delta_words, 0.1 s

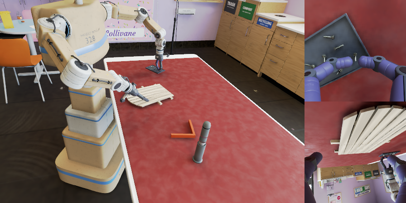R -37 652 1044, 42 65 64, -73 -18 66, 110, tips 0 -64 146, 0 63 147. L 100 738 1594, 1 100 -4, 35 -5 -94, 8, tips 0 13 130, 0 -12 131. Base. Camera 758, 3 56 83, 100 -6 0

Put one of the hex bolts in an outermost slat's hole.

R right 0t500500500i500500500 L right 2 down 11 near 1 tipaway 0 close 1t500500500i500501500 B500500500
